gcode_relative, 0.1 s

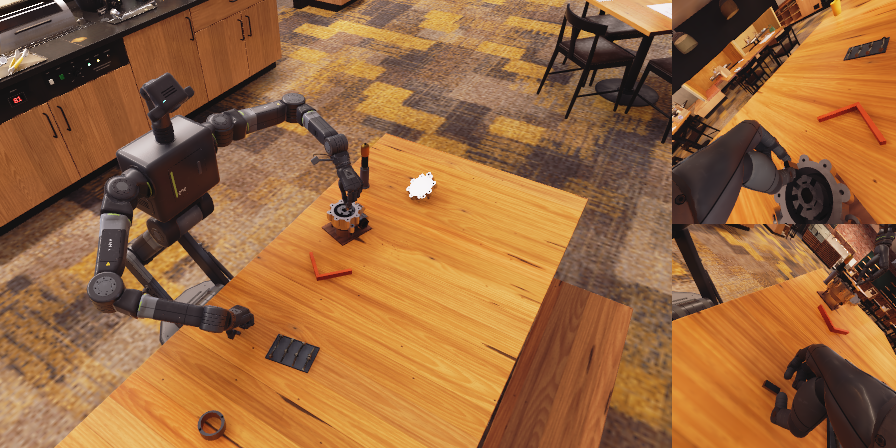R 454 -237 21, 0 0 -100, -16 99 0, 10, tips 17 29 106, 18 65 108, 6 43 74, -10 40 66, -22 39 60. L 508 344 170, 5 -9 -100, -90 42 -8, 0, tips 16 -35 125, 17 -56 126, 7 -45 64, -10 -42 58, -21 -41 52. Base. Camera 1280 -867 1383, -42 61 -67, 84 55 -2

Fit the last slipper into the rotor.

T1 G91 G1 X0.0 Y0.0 Z0.0 A0.0 B0.0 C0.0 S10.1
T2 G91 G1 X1.4 Y5.6 Z-6.6 A0.0 B0.7 C1.1 S0.0
